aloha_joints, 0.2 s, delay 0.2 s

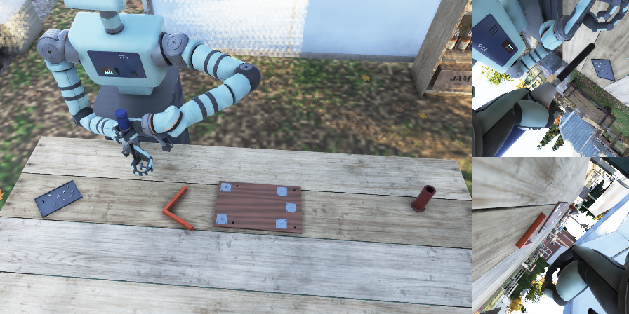R joints 21 -2 -48 105 -14 -41 -44, 459 128 870, 98 3 -17, -3 100 1, 0, tips 14 34 91, 16 42 91, 6 37 58. L joints 78 79 -64 113 -23 44 -1, 489 88 1091, 62 -77 -15, 78 61 15, 0, tips 31 -54 86, 17 -30 63, 5 -28 61. Torso joints 209. Base. Camera 1201 517 1905, -63 -5 -77, -7 100 0
[1.367, 1.380, -1.117, 1.970, -0.406, 0.760, -0.022, 0.00, 0.031, -0.054, 0.086, 0.017, -0.030, 0.063, 0.005, -0.028, 0.061, 0.363, -0.030, -0.842, 1.838, -0.242, -0.723, -0.766, 0.00, 0.014, 0.034, 0.091, 0.016, 0.042, 0.091, 0.006, 0.037, 0.058, 0.209, 0.000, 0.000, 0.000]

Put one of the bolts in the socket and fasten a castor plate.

[1.309, 1.356, -1.131, 1.977, -0.423, 0.732, -0.066, 0.00, 0.028, -0.063, 0.080, 0.017, -0.037, 0.042, 0.005, -0.037, 0.046, 0.363, -0.030, -0.842, 1.838, -0.242, -0.722, -0.766, 0.00, 0.014, 0.036, 0.089, 0.016, 0.041, 0.091, 0.006, 0.037, 0.059, 0.209, 0.000, 0.000, 0.000]
